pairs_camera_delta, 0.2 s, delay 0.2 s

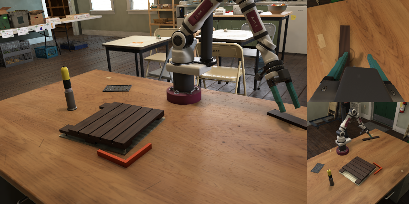R 494 18 977, 27 94 -20, -91 19 -37, 62. Camera 506, -7 -92 -38

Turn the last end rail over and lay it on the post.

position x=+48 y=+9 z=+29 rotation rx=-2.8 ry=-4.4 rz=-4.9
